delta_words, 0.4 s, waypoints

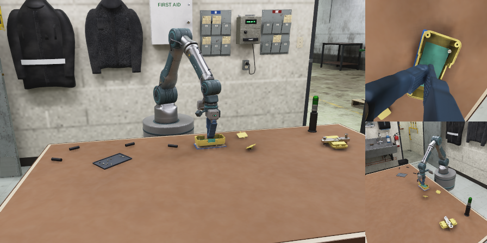R 131 497 1417, 0 100 0, -20 -1 98, 0. Base. Camera 550, -1 28 96, 100 2 0

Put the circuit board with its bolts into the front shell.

R left 1 down 17 away 1
